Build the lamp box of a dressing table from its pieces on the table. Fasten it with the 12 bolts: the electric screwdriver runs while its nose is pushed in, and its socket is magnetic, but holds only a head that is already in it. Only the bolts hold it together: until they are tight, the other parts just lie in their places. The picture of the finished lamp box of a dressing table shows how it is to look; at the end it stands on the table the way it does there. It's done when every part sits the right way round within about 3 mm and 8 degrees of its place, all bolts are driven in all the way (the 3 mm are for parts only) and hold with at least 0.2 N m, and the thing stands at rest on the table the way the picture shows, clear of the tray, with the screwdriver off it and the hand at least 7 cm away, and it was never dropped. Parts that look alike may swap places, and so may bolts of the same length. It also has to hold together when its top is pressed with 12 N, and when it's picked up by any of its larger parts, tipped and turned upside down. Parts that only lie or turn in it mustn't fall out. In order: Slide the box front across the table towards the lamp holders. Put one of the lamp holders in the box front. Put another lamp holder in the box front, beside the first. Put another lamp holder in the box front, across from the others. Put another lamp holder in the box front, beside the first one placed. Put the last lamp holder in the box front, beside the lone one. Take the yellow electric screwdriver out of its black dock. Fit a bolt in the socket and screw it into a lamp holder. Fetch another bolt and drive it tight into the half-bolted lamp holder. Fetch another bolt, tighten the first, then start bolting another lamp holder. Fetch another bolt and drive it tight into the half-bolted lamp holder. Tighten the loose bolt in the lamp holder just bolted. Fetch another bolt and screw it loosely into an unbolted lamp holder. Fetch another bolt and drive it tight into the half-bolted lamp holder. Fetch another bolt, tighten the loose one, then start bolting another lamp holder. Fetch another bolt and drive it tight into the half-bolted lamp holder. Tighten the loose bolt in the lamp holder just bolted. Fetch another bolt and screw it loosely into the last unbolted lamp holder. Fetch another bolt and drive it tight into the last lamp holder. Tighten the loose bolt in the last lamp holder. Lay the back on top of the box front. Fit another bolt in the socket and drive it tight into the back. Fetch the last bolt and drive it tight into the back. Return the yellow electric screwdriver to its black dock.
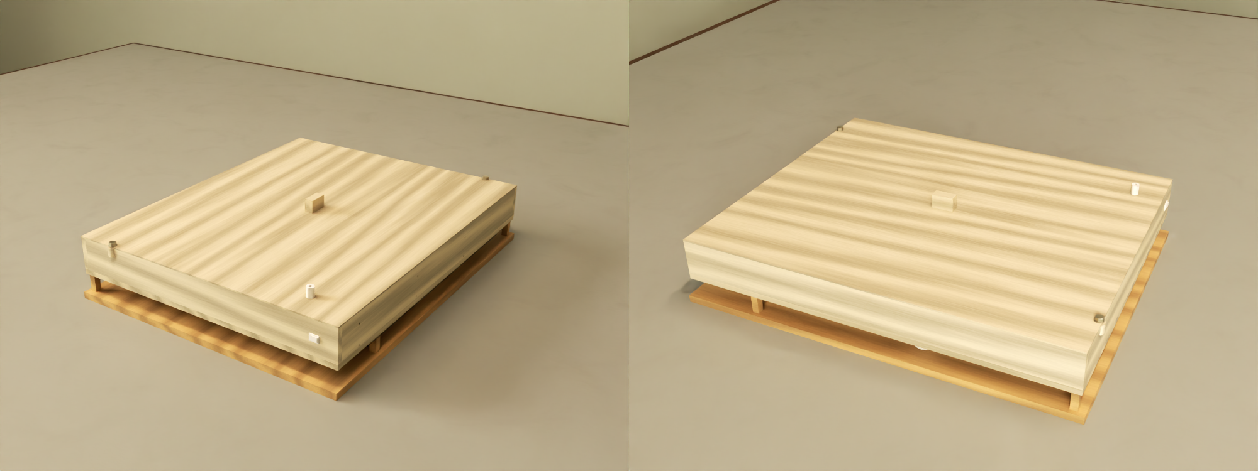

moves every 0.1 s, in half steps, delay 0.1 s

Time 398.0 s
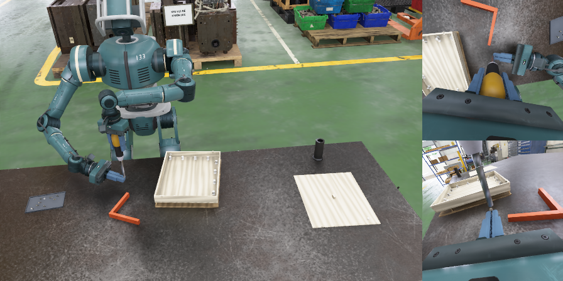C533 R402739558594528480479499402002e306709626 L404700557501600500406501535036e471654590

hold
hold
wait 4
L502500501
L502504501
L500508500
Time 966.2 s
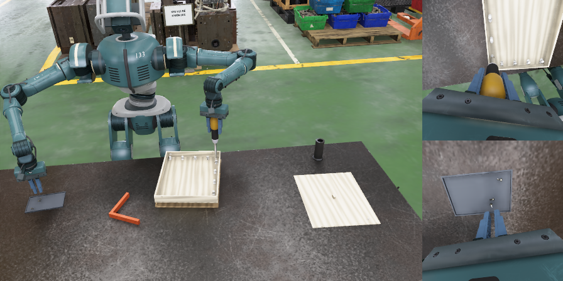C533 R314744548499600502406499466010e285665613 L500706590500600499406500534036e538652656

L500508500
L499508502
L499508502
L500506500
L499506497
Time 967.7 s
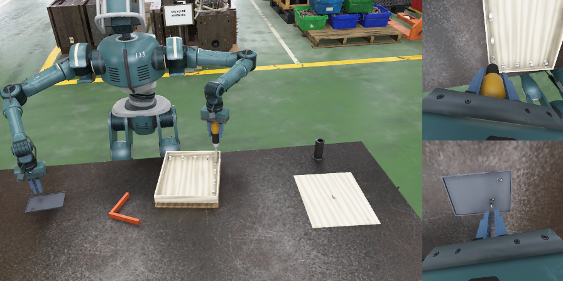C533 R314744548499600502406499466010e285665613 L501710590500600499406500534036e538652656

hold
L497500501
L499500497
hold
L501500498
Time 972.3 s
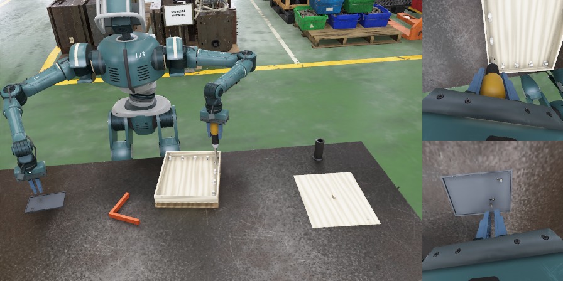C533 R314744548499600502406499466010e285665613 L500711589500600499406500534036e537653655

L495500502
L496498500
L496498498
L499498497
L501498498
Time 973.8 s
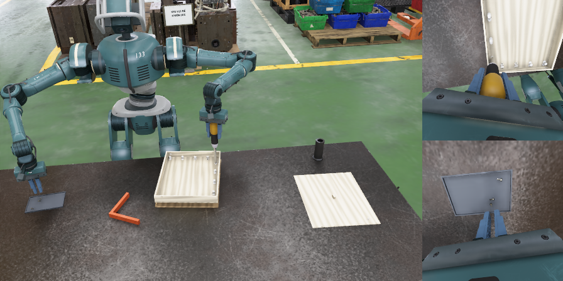C533 R314744548499600502406499466010e285665613 L499711590500600499406501534036e537653655

L500508500
L500498500500500500500
hold
hold
hold
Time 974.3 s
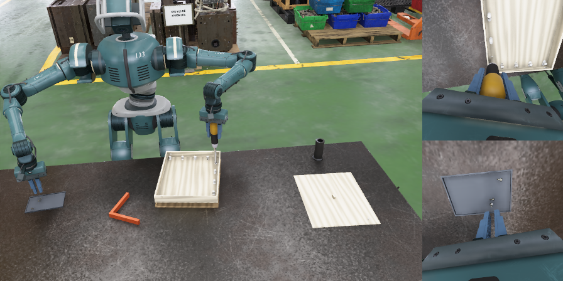C533 R314744548499600502406499466010e285665613 L500711589500600499406500534036e537653655

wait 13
L500498500
L500496500
L500494500
L502494501
L503496499
L504498500
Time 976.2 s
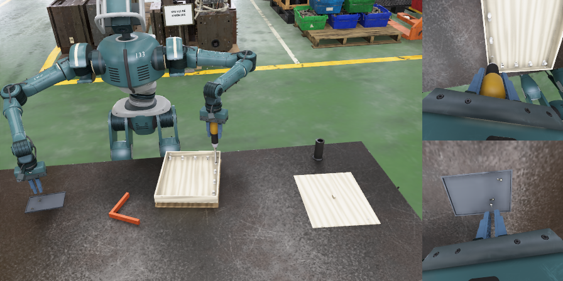C533 R314744548499600502406499466010e285665613 L500710590500600499406500534036e537653655

hold
L501500498
L501500498
L503502499
L504500500
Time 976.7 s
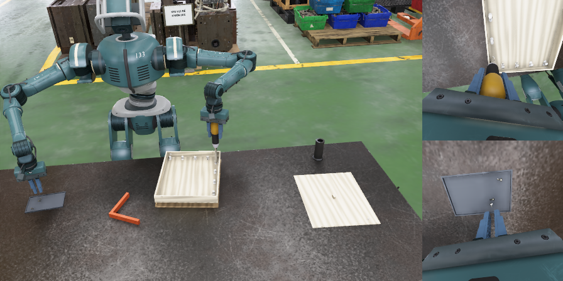C533 R314744548499600502406499466010e285665613 L500711589500600499406500534036e537653655

L504498502
hold
L499498502
L496498503
L495498502
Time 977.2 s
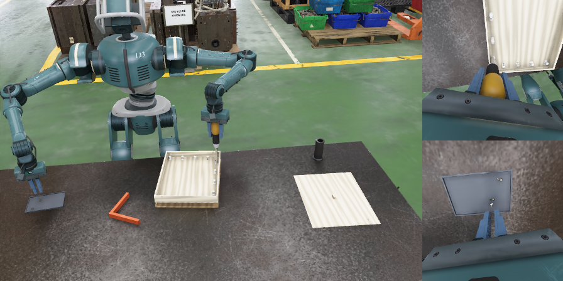C533 R314744548499600502406499466010e285665613 L501711590500600499406500534036e538653656

hold
hold
L498498499
L501498498
L503500499
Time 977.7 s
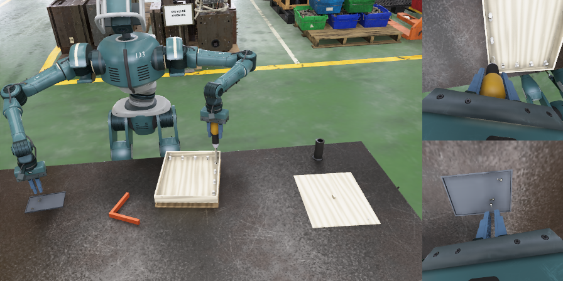C533 R314744548499600502406499466010e285665613 L500711590500600499406501534036e538653656

L504500500
hold
L502500501
L499500502
L497500501500502500500
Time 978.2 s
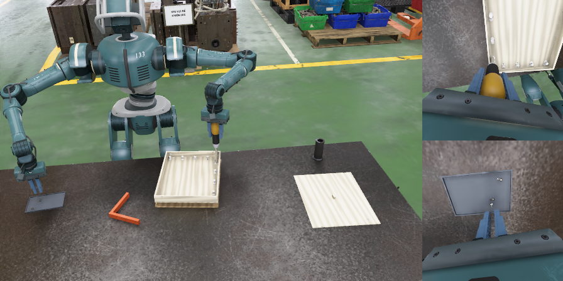C533 R314744548499600502406499466010e285665613 L501711590500600499406500534036e538653656

L497500501
L496502500
L498502499
L499500497
L501500498
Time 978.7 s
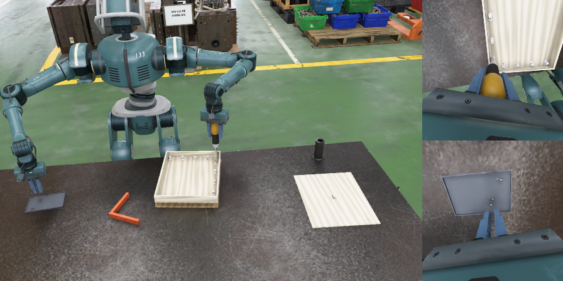C533 R314744548499600502406499466010e285665613 L501711589500600499406501535036e537653656

L503500499
L504500500
hold
L502500501
L499500502
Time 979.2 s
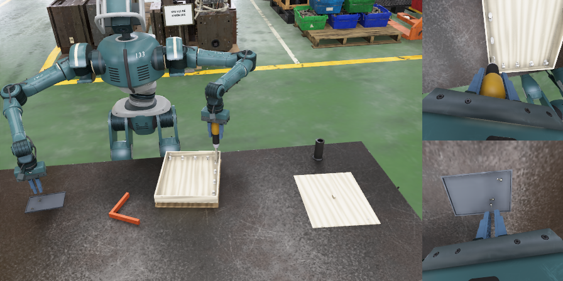C533 R314744548499600502406499466010e285665613 L501711589499600499406500535036e538653656

L497500501
L496500500
L496502498
L496504498
L498506499
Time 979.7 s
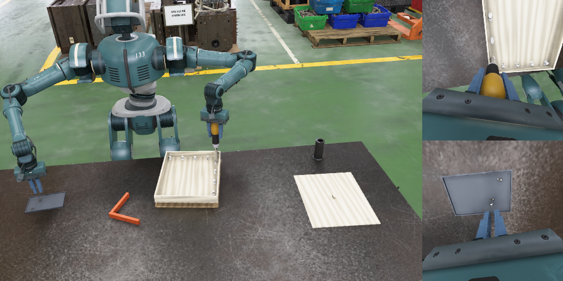C533 R314744548499600502406499466010e285665613 L501711589500600499406501535036e537653656

hold
L500498500500500500500
hold
L500500500499500502500
hold
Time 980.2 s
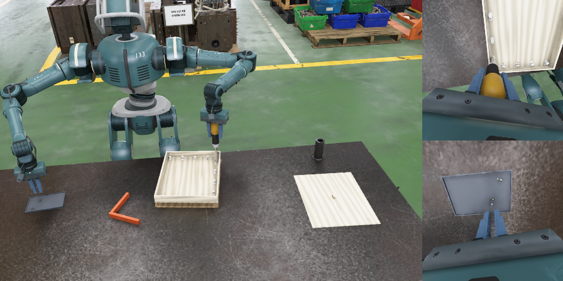C533 R314744548499600502406499466010e285665613 L500711589501600500406501535036e537653655

hold
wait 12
L498498499
L497496501
L497494501
hold
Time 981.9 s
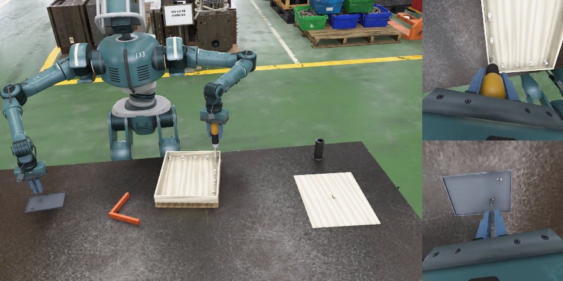C533 R314744548499600502406499466010e285665613 L500711590500600499406500535036e537653655

L500496500
L498498499
hold
L500500500
L502500501
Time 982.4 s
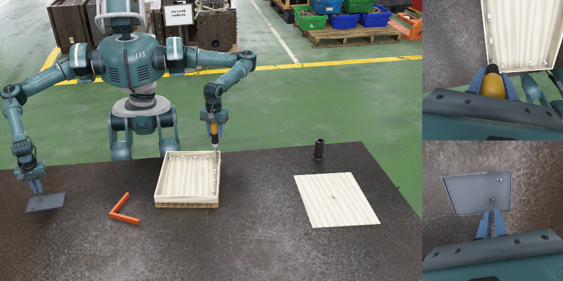C533 R314744548499600502406499466010e285665613 L500710589500600499406500535036e537653655

L504500502
hold
L499498502
L497498501
L496498500
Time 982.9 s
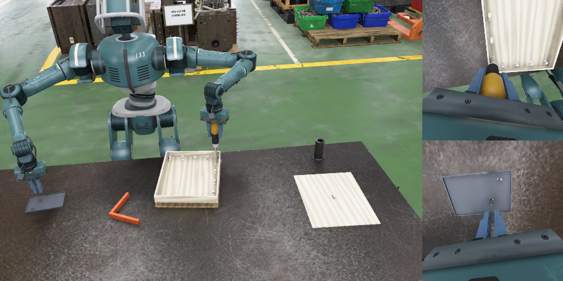C533 R314744548499600502406499466010e285665613 L500711590500600499406500535036e538653656

L496498500
L496498500
hold
L501500498
L503500499
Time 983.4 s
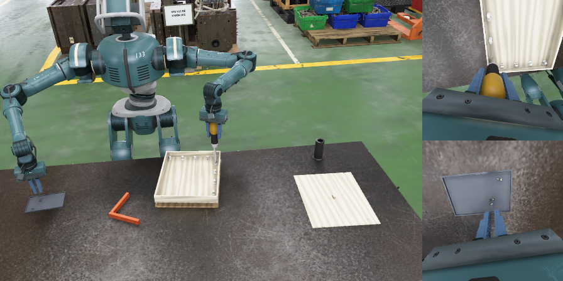C533 R314744548499600502406499466010e285665613 L499711590500600499406500535036e537653655

L504500502
L504500502
hold
L500498500
L496498500
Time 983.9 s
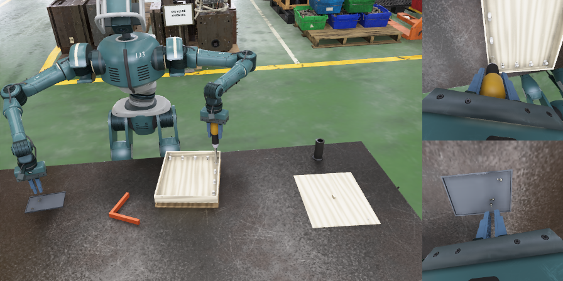C533 R314744548499600502406499466010e285665613 L500711590500600499406500535036e537653656

hold
hold
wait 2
L503498499
L504500500
hold
